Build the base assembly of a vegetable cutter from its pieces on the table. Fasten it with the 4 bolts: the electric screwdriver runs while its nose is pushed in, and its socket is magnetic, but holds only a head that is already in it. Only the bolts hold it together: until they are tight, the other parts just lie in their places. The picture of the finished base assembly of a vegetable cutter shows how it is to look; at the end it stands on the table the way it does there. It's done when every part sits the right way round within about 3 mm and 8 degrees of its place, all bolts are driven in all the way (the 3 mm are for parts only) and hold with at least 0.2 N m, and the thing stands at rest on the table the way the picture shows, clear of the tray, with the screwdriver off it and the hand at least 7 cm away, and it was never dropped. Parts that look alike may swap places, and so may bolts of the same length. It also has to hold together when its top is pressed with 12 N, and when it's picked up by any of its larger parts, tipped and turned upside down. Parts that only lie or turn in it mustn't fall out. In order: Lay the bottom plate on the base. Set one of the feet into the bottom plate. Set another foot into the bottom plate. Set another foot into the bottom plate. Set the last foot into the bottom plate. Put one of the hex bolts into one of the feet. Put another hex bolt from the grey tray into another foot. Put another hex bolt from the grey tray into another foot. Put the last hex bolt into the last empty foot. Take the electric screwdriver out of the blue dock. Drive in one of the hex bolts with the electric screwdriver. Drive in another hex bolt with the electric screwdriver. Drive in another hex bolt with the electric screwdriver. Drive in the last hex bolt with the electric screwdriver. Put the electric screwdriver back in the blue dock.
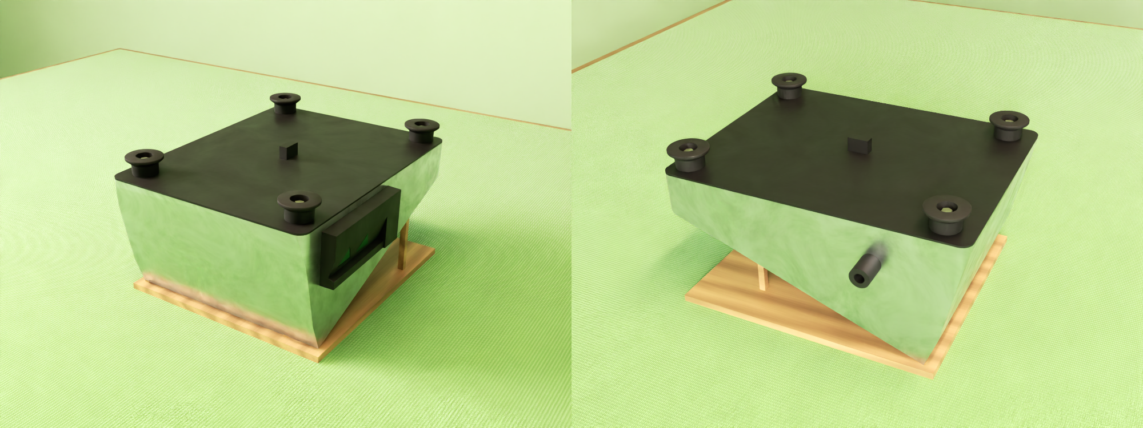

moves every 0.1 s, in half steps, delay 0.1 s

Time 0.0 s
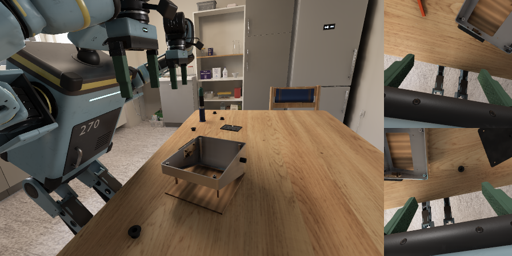C520 R478513355500600500473500404110e429494307 L492523442500600500473500404110e493492515

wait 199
R500502500 L500502500
hold
R500502500e494488496 L500502500e499488504
hold
Re492480494 Le498480507
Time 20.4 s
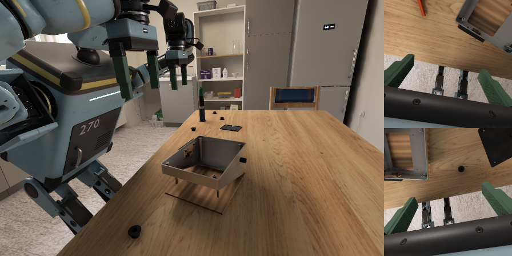C520 R478513355500600500473500404110e429493306 L492523442500600500473500404110e493491515

R502506499e493480492 Le498480507
Re489472493 L502500499e496472508
Re489476493 Le498476507
Re490474495 Le496474506
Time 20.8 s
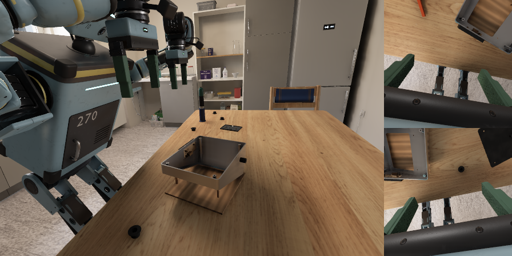C520 R478513355500600500473500404110e426487305 L492523441500600500473500404110e493485517

Re488472496 L500500500e494472506
Re489472498 Le493474505
R498500501e489474499 L498500501e493476505
Re489478499 Le492478503
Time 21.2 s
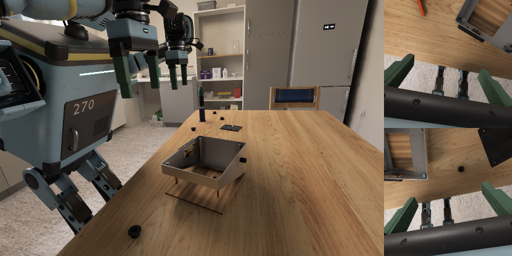C520 R478513355500600500473500404110e424481305 L492523442500600500473500404110e491480518

R500498500e492482501 L500498500
L500494500e494484502
R500492500
hold
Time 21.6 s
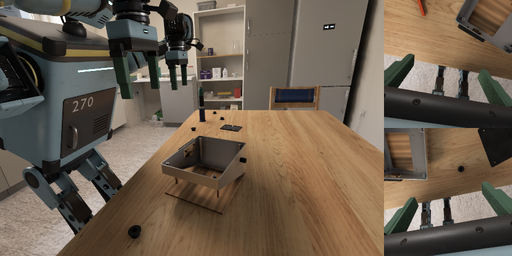C520 R478513355500600500473500404110e423478305 L492523442500600500473500404110e490477518

hold
hold
hold
hold
hold
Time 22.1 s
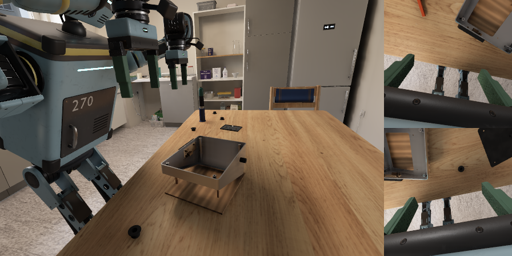C520 R478513355500600500473500404110e423478305 L492523442500600500473500404110e490476518

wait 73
R499504496500502500460 L501502504500500500460
R497508486500506500460 L503508514500498500460
R497516472500512500460 L503518528500496500460
R494526453500520500460 L505530545500494500460
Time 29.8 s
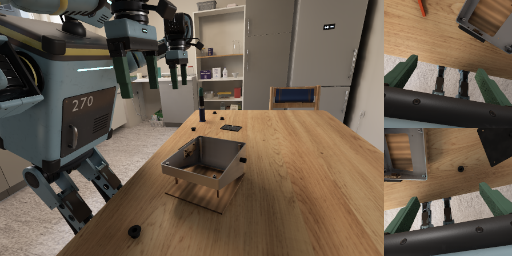C520 R477514354500600500472500404095e422478304 L492524443500600500474500404092e490477520

R493536437500528500460 L506540561500492500468
R491544425500532500464 L507548576500490500500
R490548417500536500500 L508552584500488500500
R490550415500538500500e448526473 L509554588500488500500e458532580
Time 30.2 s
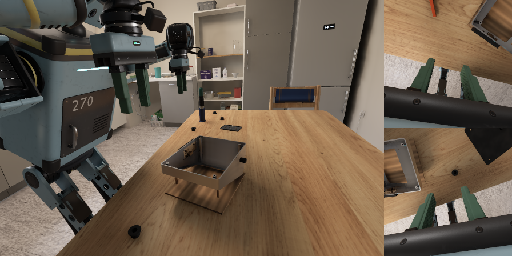C520 R476522339500600500451500413031e411486297 L493533458500600499481499402046e484485537

R490552415500538500500 L509554588500488500500
R490552415500538500500 L509554586500488500500
R489552413498536501500 L509556586502488499500
R489554413498536501500 L510560585502488499500
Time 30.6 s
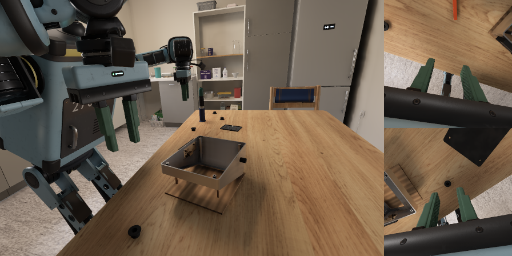C520 R473533321500600501429501430030e401491293 L495545476500600499490499401046e473493553

R490554415500538500500 L510558583500488500500
R490554417500538500500e468514492 L508558584500488500500
R490556417499536498500 L506558585500488500500
R491556419497538499500 L508560584500490500500
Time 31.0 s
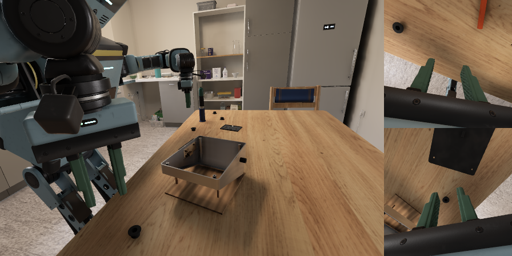C520 R471544305500600501414500449030e396495291 L497556492500600499497499400046e463498562

R491558420498538501500 L510560583500490500500
R493560424500536500500 L512562583502488499500
R493562431500534500500 L509564581502488499500
R492556441500532500500 L508566578500488500500
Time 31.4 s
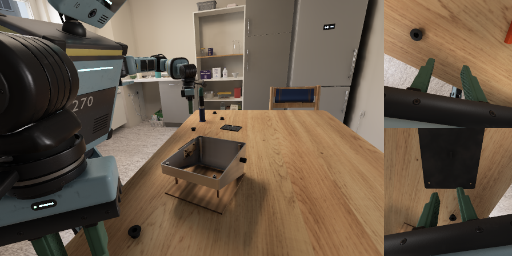C520 R470556288500600500403500475030e393499290 L499569510500600499506499400046e451502569

R495546455497526499500 L508564571500488500500
R498534471497516499500 L506558559500490500500
R499520485500510500500 L504548543500492500500
R500508494 L503534528
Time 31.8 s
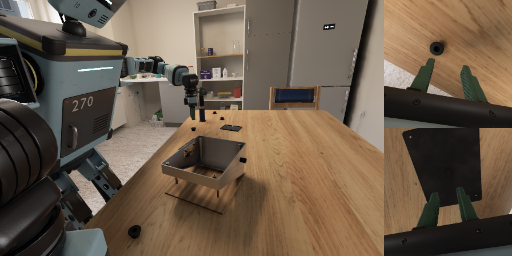C520 R468567277500600500400500494030e393502290 L501583525500600499514499401046e444504572

L503520516501498497500
L500508506
L498502501500498500500
hold
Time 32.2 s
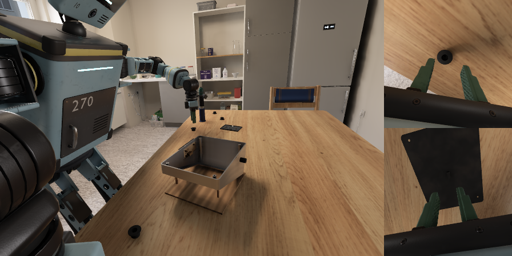C520 R468568277500600500400500496030e393502290 L501588530501600500516500401046e443504572

hold
hold
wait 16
R500502500
R500508500
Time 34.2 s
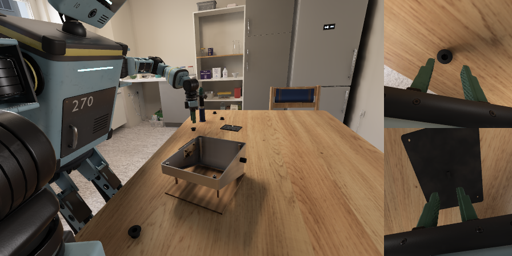C520 R468568277500600500400500496030e393502290 L501588529500600499517499401046e443504572

R500520500
R501536502
R499550503
R499564504e509512501
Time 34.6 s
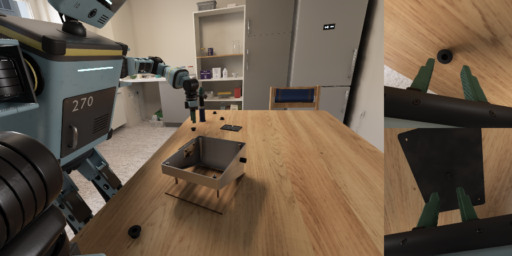C520 R469573277500600500400500496030e394503290 L501588529500600499517499401046e443504572

R499574504
R499578503
R499574503
R499568503
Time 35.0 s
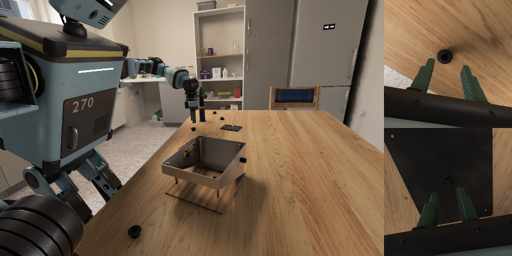C520 R468591278500600500400500496030e398509291 L501588529500600499517499401046e443505572

R500554500
R500540500
R498530501
R498518501
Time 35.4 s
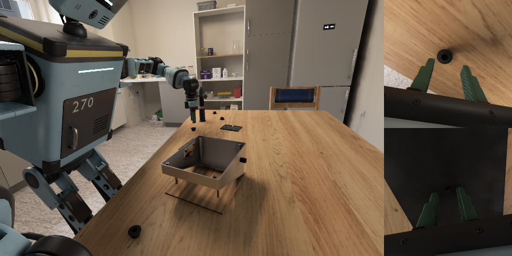C520 R468601278500600500400500496030e400512292 L501588529500600499517499401046e443505572

R500510500
R502504499
hold
hold
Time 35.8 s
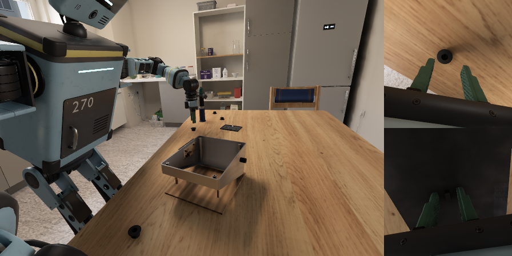C520 R468602278500600500400500496030e401513292 L501588529500600499517499401046e443505572

R500500500500500500470
hold
hold
hold
hold
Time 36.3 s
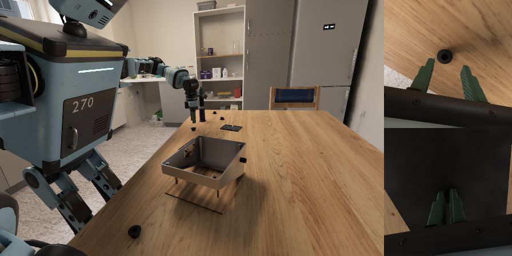C520 R468602278500600500400500496008e401513292 L501588529500600499517499401046e443505572

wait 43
R500498500
R501490502
R501476504
R505452507499504498500 L501500502
R506430517499508498500
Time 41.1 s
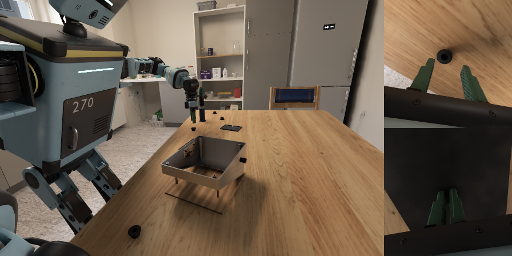C520 R468599278500600500400500496008e399511292 L501588529500600500517500401046e443505572

R510416530500508500500e488466496
R517414543500510500500
R523416555500512500500
R525428565501512502500
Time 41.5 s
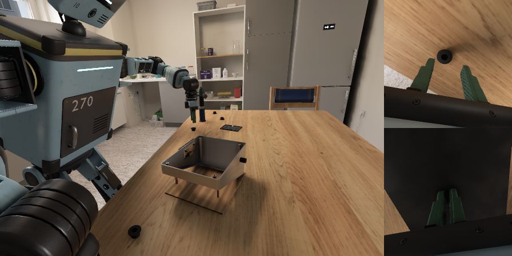C520 R471583285500600500400500504008e397505291 L501588529500600500517500401046e444504572

R530430574502510499500
R531438583502510499500
R533446588500510500500
R534452592500510500500e544480512
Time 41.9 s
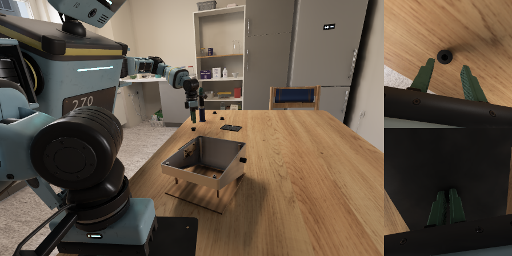C520 R477569302500600500401500512008e403502292 L501588529500600500517500401046e444504572

R535458594500512500500
R535460596500512500500
R536464598502510499500
R537472600502510499500e560484528
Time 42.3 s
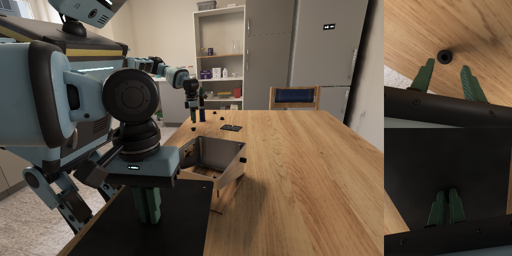C520 R484562319500600500402500520008e411499295 L501588529500600500517499401046e443504572

R536474598500510500500
R536478598500510500500
R537482600499512498500
R537486600502512499500
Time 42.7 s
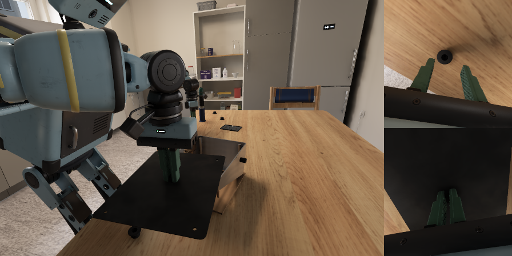C520 R491557340499600500404499528008e425496302 L501588529500600500517499401046e443504572

R536488598502510499500e565490554
R537492600500510500500
R537496600499510498500
R537504600500512500500
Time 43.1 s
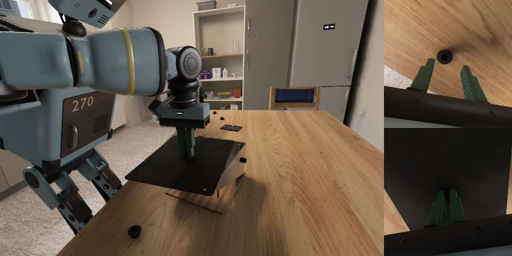C520 R500555364499600500407500538008e443495318 L501588529500600500517500401046e444504572

R538508597500512500500
R535518594502510499500
R532530586501510497500
R527540571499510498500
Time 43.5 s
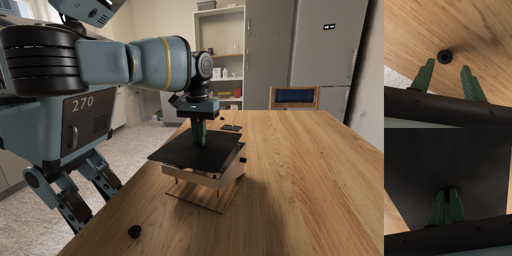C520 R508559385499600500411499546008e454498333 L501588530500600500517500401046e444504572

R522542556500508500500
R512538536500506500500
R506526517
R502514506e502502506
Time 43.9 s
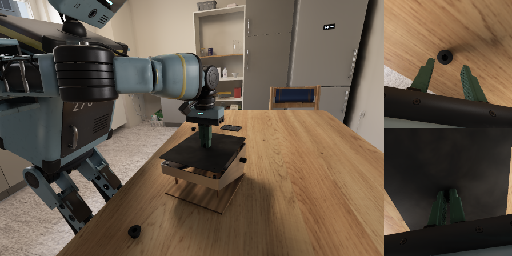C520 R512567395499600500414499551008e458503342 L501588530500600500517500401046e444504572

hold
hold
hold
hold
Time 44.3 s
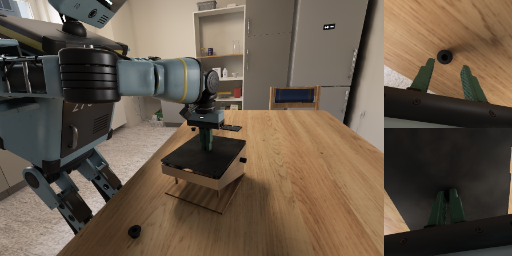C520 R512570396499600500414500551008e458503343 L501588529500600500517499401046e443504572

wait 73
R500498500
R498500501
R498502501
R500502500
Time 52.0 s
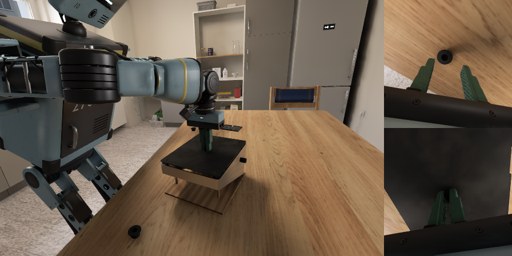C520 R512570396499600500414500551008e458503342 L501588529500600500517499401046e443504572

R500502500
R500502500
R498502501
R500500500
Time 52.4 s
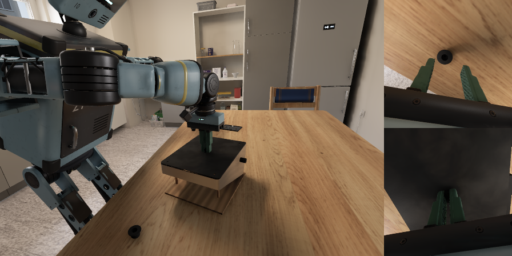C520 R512572396500600500414500551008e458504343 L501588529500600500517499401046e443504572

R500500500
R500502500
hold
R497502499
hold
R500496500500500500500
hold
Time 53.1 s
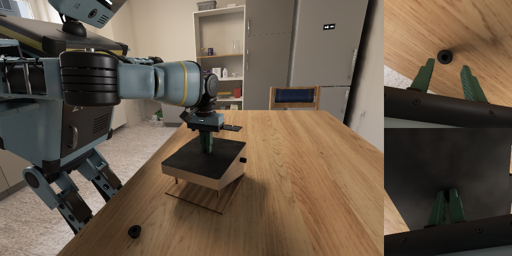C520 R512572396500600500414500551008e458504342 L501588529500600499517499401046e444504572

hold
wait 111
R498500501500500500515
hold
hold
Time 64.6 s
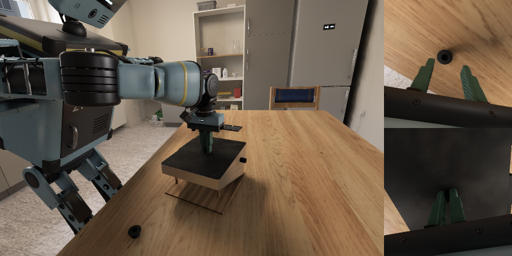C520 R512572396500600500414500551014e458504342 L501588529500600499517499401046e443504572

hold
R499498498 L500504500
R499492498 L499510503
R497480497500498500500 L497518503
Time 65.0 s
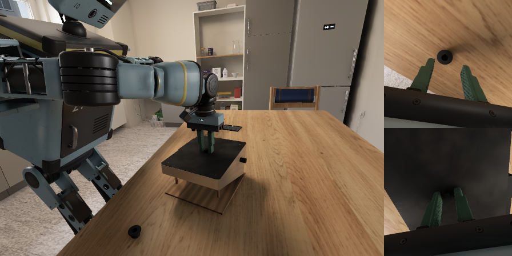C520 R512571396500600500414500551023e458504342 L501589530500600500517499401046e444504572

R490464491500494500500 L495526504
R481454481500488500500 L495532504
R470450468500482500500 L497536503
R455454454500476500523 L499534503
